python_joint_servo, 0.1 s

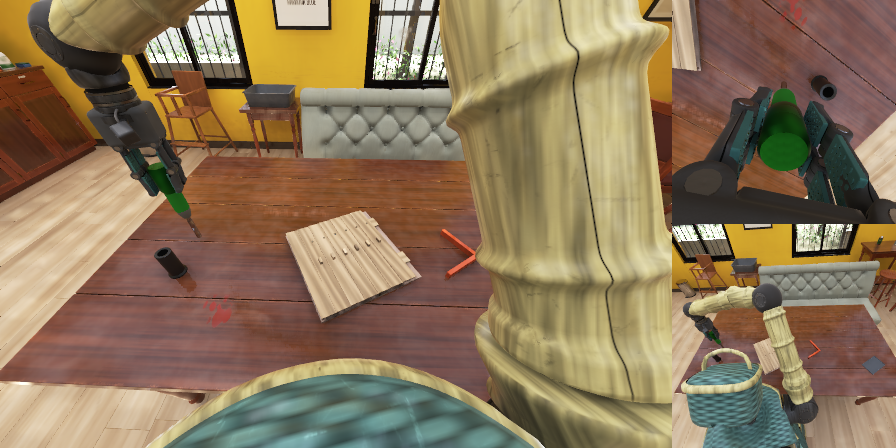R joints 144 -4 59 89 -30 -70 62, 601 257 287, 0 0 -100, -6 100 0, 36. Torso joints 456. Base. Camera 131 -16 549, 71 -14 -69, -20 -98 0
arm.servo_j([2.510, -0.068, 1.029, 1.550, -0.530, -1.229, 1.079])
arm.gripper.move(0.036)
torso.move(0.456)
base.move(0.000, 0.000, 0.000)

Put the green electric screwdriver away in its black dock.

arm.servo_j([2.496, -0.153, 1.058, 1.450, -0.508, -1.255, 1.099])
arm.gripper.move(0.000)
